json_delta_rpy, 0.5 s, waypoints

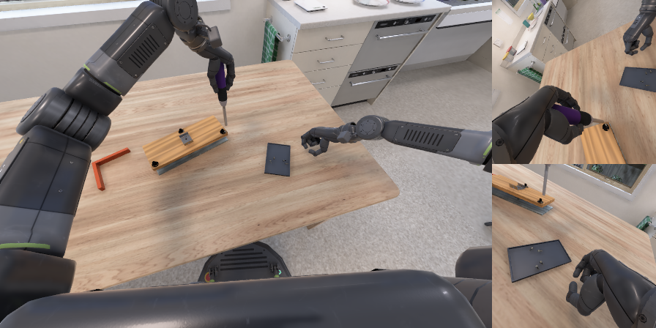R 482 -271 34, -13 28 -95, 87 48 2, 2, tips 17 35 106, 18 59 107, 6 43 74, -10 40 66, -22 39 60. L 603 41 239, -6 11 -99, -66 74 12, 23, tips 15 -27 124, 24 -65 125, 7 -64 125, -10 -43 56, -22 -42 51. Base. Head -3 53. Camera 109 -9 556, 53 -3 -85, -6 -100 0

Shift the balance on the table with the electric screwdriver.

{"right": {"position": {"x": 0.2, "y": 0.9, "z": 0.2}, "rotation": {"roll": -0.1, "pitch": 0.1, "yaw": 0.1}, "grip": 0.01, "thumb": {"thumb_x": 0.1, "thumb_y": 0.0, "thumb_z": 0.0}, "index": {"index_x": -0.1, "index_y": 0.2, "index_z": 0.0}, "middle": {"middle_x": -0.1, "middle_y": 0.0, "middle_z": 0.1}, "ring": {"ring_x": 0.0, "ring_y": 0.4, "ring_z": -1.7}, "little": {"little_x": 0.2, "little_y": 0.0, "little_z": -1.3}}, "left": {"position": {"x": 0.2, "y": 1.0, "z": 0.7}, "rotation": {"roll": -0.5, "pitch": -0.2, "yaw": 0.0}, "grip": 0.08, "thumb": {"thumb_x": 3.6, "thumb_y": -24.8, "thumb_z": -8.2}, "index": {"index_x": -2.6, "index_y": 14.1, "index_z": -4.9}, "middle": {"middle_x": -0.7, "middle_y": 4.4, "middle_z": -2.0}, "ring": {"ring_x": 0.0, "ring_y": -0.1, "ring_z": -0.5}, "little": {"little_x": 0.4, "little_y": 0.0, "little_z": 0.1}}}
